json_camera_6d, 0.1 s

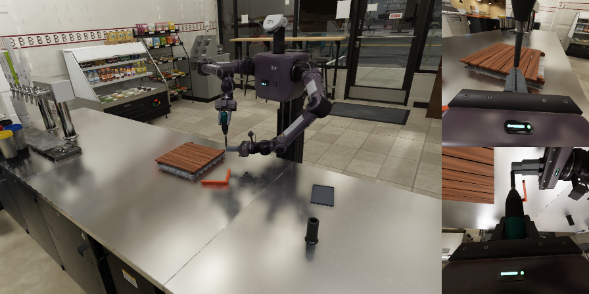R 17 -130 1483, -11 98 -16, 95 6 -30, 36. L 41 12 1557, -94 4 34, 30 -41 86, 2. Base. Camera 751, -6 -91 -42
{"right": {"position": [0.017, -0.130, 1.483], "rotation": [0.281, 0.187, 0.941, 0.953, 0.062, -0.297], "gripper": 0.036}, "left": {"position": [0.041, 0.012, 1.557], "rotation": [-0.178, -0.910, -0.373, 0.298, -0.412, 0.861], "gripper": 0.002}, "base": [0.000, 0.000, 0.000]}

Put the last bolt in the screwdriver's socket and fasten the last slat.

{"right": {"position": [0.016, -0.128, 1.481], "rotation": [0.277, 0.183, 0.943, 0.953, 0.072, -0.294], "gripper": 0.026}, "left": {"position": [0.041, 0.010, 1.556], "rotation": [-0.171, -0.911, -0.375, 0.297, -0.410, 0.862], "gripper": 0.000}, "base": [0.000, 0.000, 0.000]}
